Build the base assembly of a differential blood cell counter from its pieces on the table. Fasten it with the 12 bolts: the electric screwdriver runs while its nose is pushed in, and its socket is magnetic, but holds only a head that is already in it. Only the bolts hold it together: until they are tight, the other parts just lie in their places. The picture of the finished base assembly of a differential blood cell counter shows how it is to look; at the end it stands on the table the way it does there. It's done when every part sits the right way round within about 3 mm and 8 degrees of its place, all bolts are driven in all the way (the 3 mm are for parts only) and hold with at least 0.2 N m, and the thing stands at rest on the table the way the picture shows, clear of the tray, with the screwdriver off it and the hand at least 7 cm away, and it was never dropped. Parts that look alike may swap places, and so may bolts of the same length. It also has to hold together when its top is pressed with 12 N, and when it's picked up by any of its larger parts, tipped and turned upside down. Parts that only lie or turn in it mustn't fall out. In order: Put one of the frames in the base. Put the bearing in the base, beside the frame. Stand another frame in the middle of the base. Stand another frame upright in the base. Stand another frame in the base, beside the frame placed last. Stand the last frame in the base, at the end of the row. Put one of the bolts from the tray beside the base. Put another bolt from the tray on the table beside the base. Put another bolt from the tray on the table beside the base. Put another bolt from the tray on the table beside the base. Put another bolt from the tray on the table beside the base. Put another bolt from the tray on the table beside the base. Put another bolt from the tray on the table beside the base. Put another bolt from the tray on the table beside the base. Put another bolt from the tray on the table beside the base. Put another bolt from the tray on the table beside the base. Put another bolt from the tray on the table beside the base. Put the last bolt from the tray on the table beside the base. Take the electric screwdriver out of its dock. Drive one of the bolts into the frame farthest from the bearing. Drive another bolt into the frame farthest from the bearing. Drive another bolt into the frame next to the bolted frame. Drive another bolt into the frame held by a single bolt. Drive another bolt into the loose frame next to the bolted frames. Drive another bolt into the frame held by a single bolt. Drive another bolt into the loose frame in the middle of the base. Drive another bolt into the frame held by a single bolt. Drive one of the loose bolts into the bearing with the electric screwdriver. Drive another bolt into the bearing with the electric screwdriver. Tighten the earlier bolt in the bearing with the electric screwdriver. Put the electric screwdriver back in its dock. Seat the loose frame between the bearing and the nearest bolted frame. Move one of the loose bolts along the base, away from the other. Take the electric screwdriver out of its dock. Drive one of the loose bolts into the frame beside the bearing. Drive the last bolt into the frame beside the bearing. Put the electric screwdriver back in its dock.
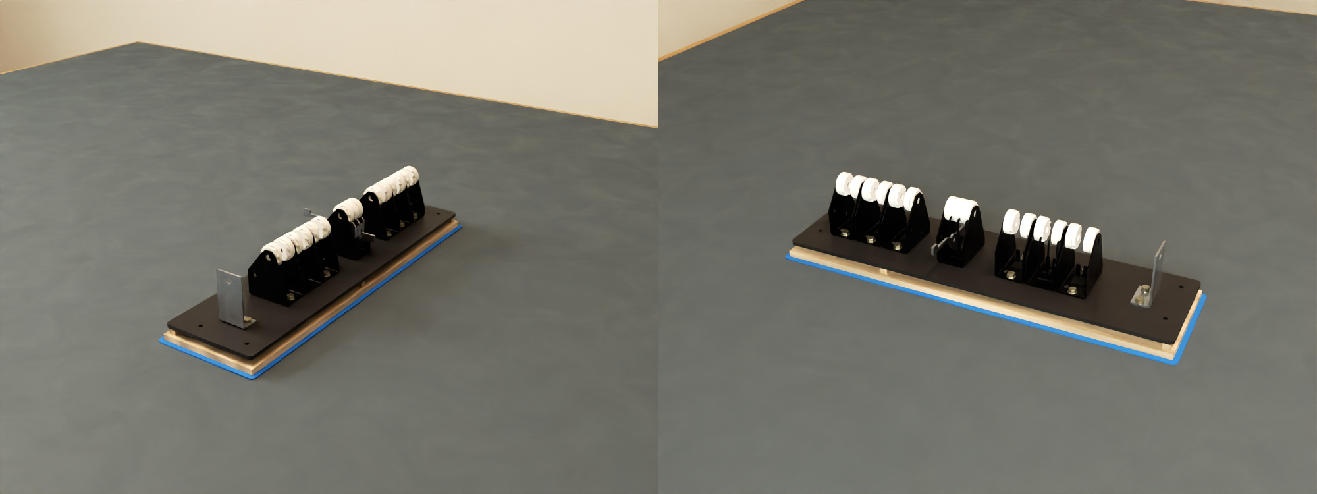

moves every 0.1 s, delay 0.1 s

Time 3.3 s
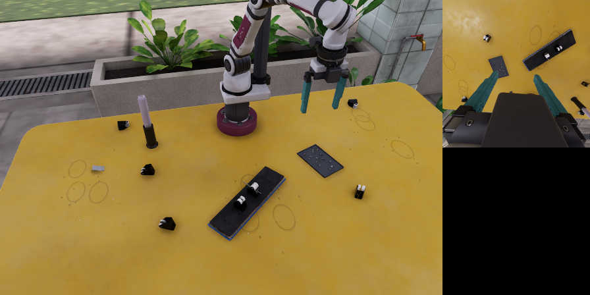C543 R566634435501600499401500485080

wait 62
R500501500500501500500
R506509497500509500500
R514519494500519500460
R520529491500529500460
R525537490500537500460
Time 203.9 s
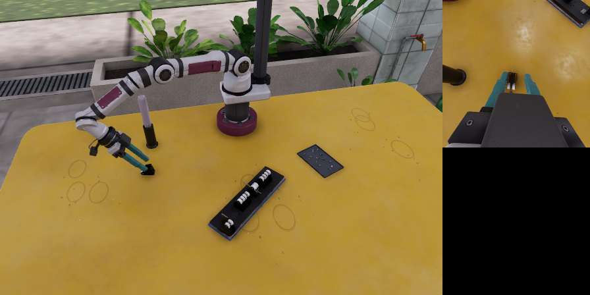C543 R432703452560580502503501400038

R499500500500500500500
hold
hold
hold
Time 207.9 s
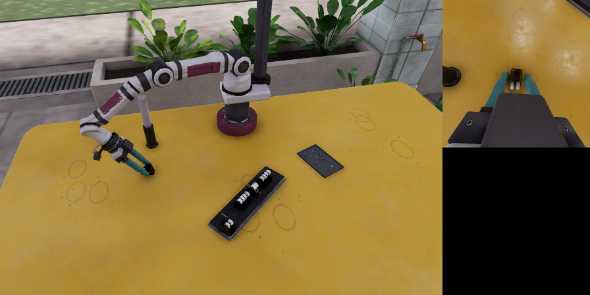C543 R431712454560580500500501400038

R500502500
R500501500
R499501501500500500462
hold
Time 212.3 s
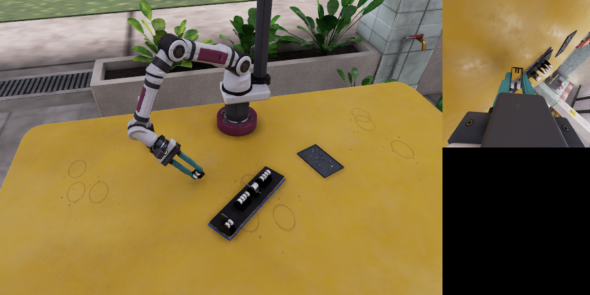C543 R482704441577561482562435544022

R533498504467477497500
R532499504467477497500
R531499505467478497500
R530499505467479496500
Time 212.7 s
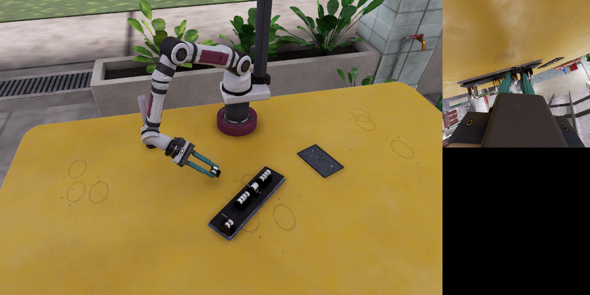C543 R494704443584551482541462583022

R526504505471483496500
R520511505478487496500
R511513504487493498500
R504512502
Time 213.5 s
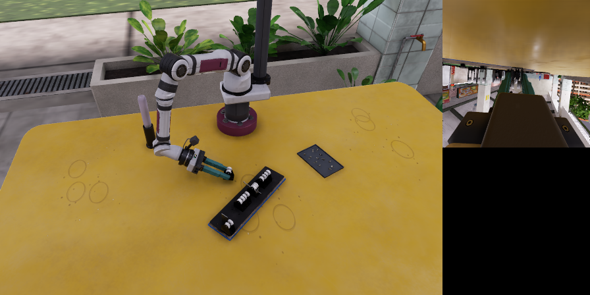C543 R505710445591539484518499598022

hold
hold
R500500500
hold
hold
hold
hold
R500500500500500500516
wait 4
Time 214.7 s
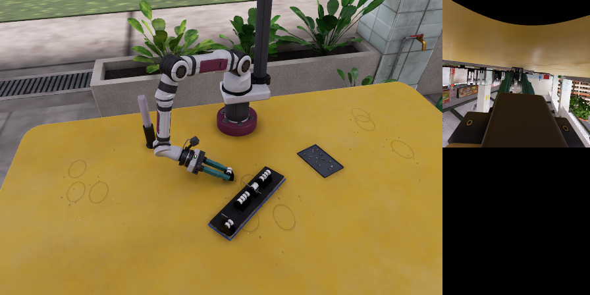C543 R505711445591539484518498598022

hold
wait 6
R500499500
R500494500
R499487500
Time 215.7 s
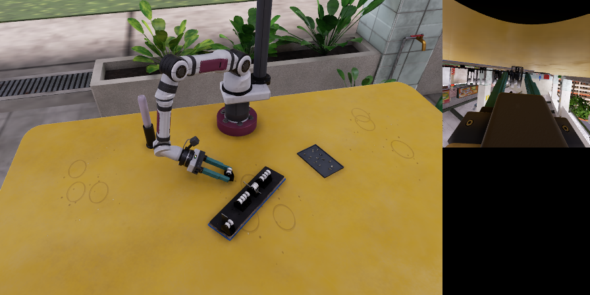C543 R505711445591539484518499598038

R499481500
R500477499499499501500
R500478500494496507500
R499480500487492515494
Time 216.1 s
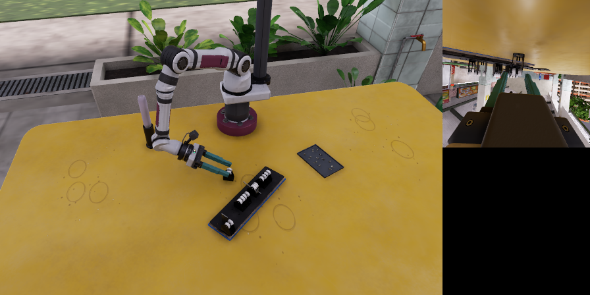C543 R505703445590540484518499598038

R499485500481486522500
R499491500479482527500
R499495500479479528500
R499498501481476528500
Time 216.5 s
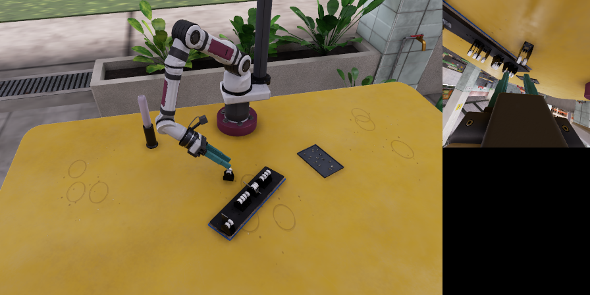C543 R504697445576563486495527596032

R499500501484473528500
R499501500486471528500
R499503500489470527500
R499504500491469527500
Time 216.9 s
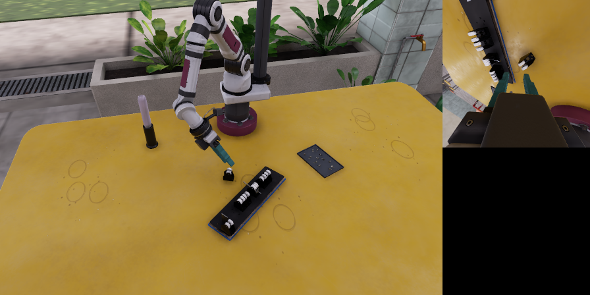C543 R504697446548587491445538575032

R499507500494468526500
R499511500498469524500
R500511499500475520500
R500509499501482514500
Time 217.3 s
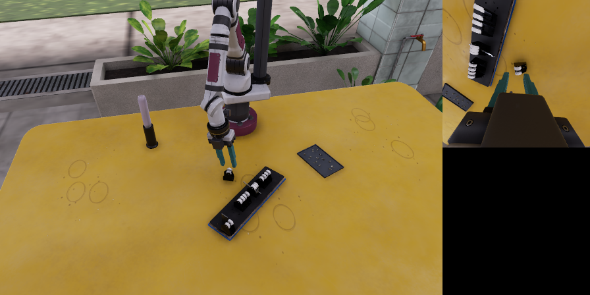C543 R503701446510600498406510531032

R500506500501490508500
hold
hold
hold
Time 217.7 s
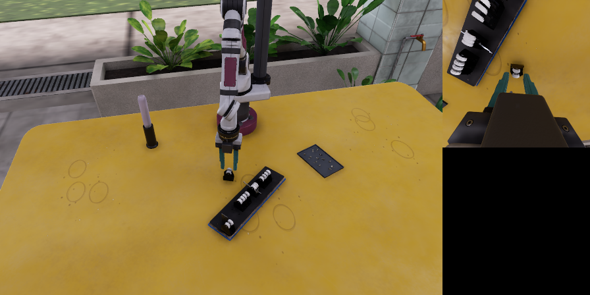C543 R503703446499600499402499519032

hold
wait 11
R500502500
R499508500
R499512500500501500500
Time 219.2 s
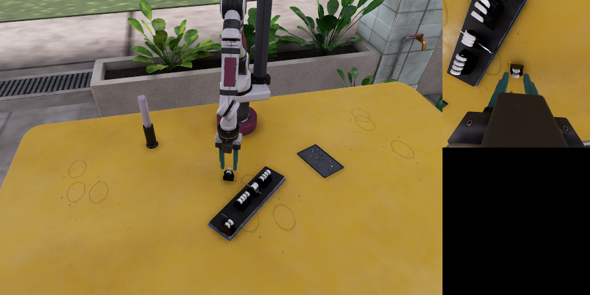C543 R503703446500600499402500519032

R500510499500502500500
R500507499
R500504500
R500502500
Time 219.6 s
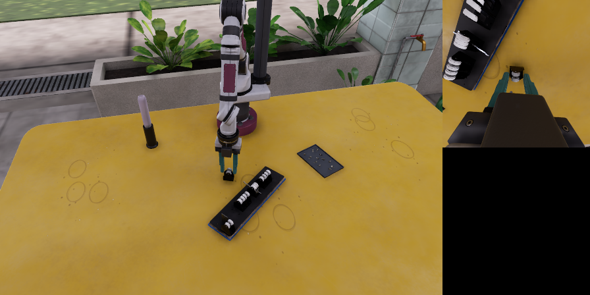C543 R503708446500600500402500521032

R500502500
R500501501500501500500
R500500501
hold
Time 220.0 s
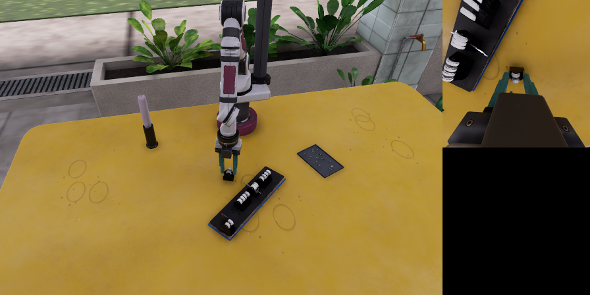C543 R503709446500600500402500522032

R500500500500500500468
hold
hold
hold
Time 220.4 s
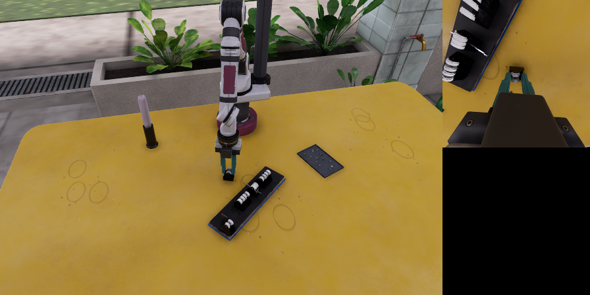C543 R503709446500600499402500522018

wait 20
R500497500
R500492500
R500488500
R501485500
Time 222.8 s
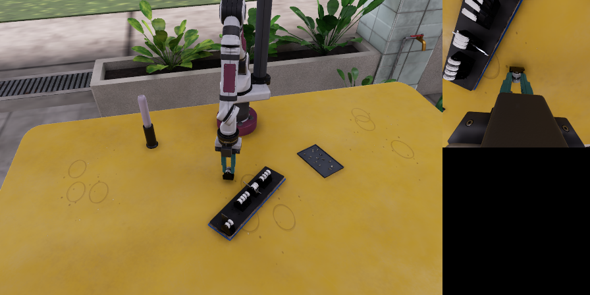C543 R503706446500600499402500522018

R506478499500502500500
R512470498500505500500
R522466496501509500500
R533465494501513499500
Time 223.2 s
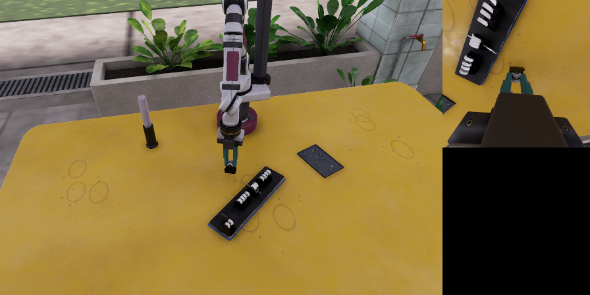C543 R506695445499600499404499527018

R542471494501517499500
R548480496501519499500
R551494499501520499500
R551507502501519499500
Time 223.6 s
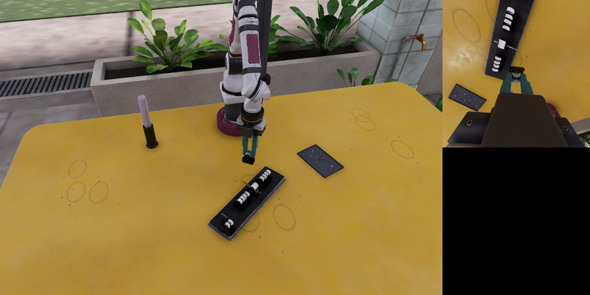C543 R522684444498600500412498548018

R540524504500515499500
R523540504500509499500
R510541503
R503532501
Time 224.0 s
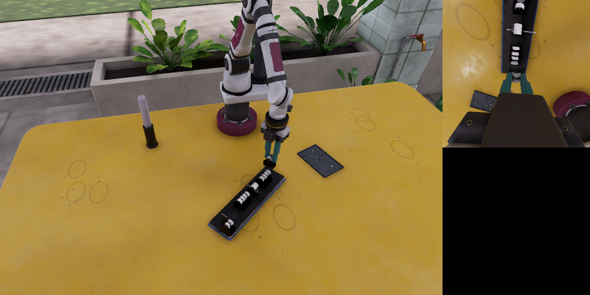C543 R538694445497600502425496566018

R501518500499501499500
R500507500
hold
hold
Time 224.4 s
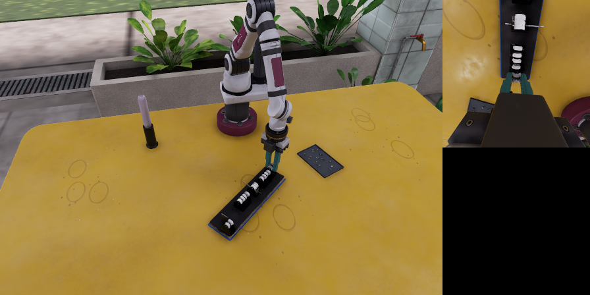C543 R539703445498600501426498567018

hold
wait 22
R500501498
R500503497
R499504497
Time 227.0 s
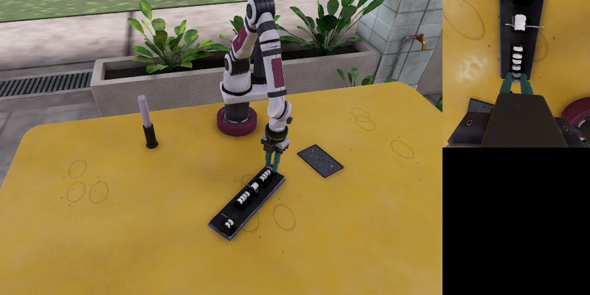C543 R539704445498600502426498567018

R500503498
R500501499
R500501500
hold
hold
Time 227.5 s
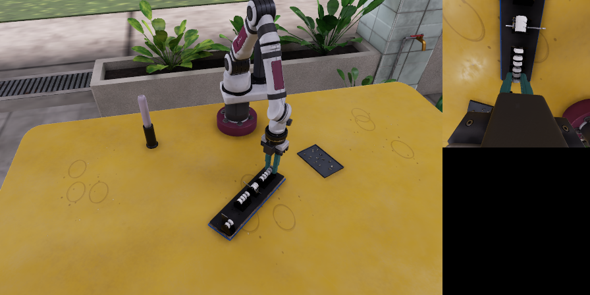C543 R539705444498600502426497567018

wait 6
R500501501
R500501501500500500514
R500501500500500500511
hold
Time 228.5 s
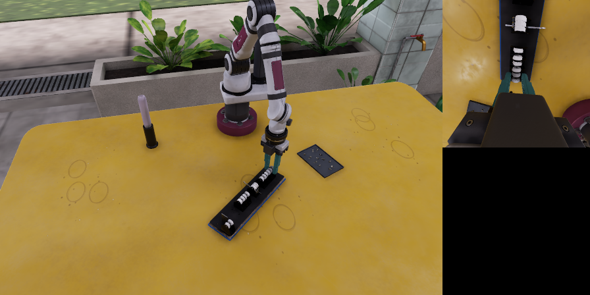C543 R539705444498600501426497567030

hold
R500497500
R500492501
R500488501
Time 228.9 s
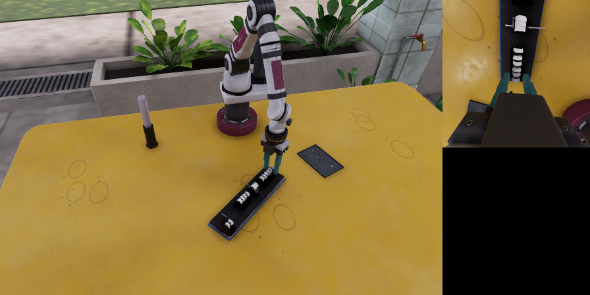C543 R539703444498600501426498567029

R500487500
R500489500
hold
hold
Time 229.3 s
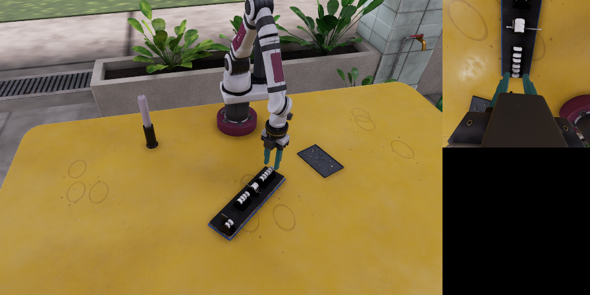C543 R539699445498600501426498567029

hold
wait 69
R507498499500498500500
R519494497500495500500
R532495498500492499483
